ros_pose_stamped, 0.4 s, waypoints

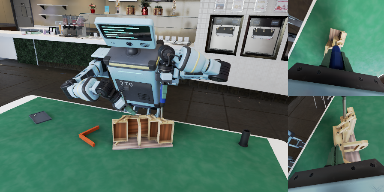R 423 118 917, -36 61 -71, 86 50 0, 2. L 401 269 1035, 0 0 -100, 91 42 0, 28. Base. Camera 1278 437 1386, -89 -27 -38, -31 95 3
right_pose: {position: {x: 0.4226, y: 0.1179, z: 0.9167}, orientation: {x: -0.462, y: -0.801, z: -0.188, w: 0.330}}
right_gripper: {position: 0.0019}
left_pose: {position: {x: 0.4008, y: 0.2692, z: 1.0355}, orientation: {x: -0.536, y: -0.844, z: -0.002, w: 0.001}}
left_gripper: {position: 0.0284}
base: {forward: 0.0000, left: 0.0000, turn_left: 0.000}

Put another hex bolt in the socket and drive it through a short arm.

right_pose: {position: {x: 0.4227, y: 0.1198, z: 0.9094}, orientation: {x: -0.462, y: -0.802, z: -0.188, w: 0.330}}
right_gripper: {position: 0.0000}
left_pose: {position: {x: 0.4009, y: 0.2693, z: 1.0309}, orientation: {x: -0.537, y: -0.844, z: -0.001, w: 0.002}}
left_gripper: {position: 0.0003}
base: {forward: -0.0001, left: 0.0001, turn_left: 0.000}
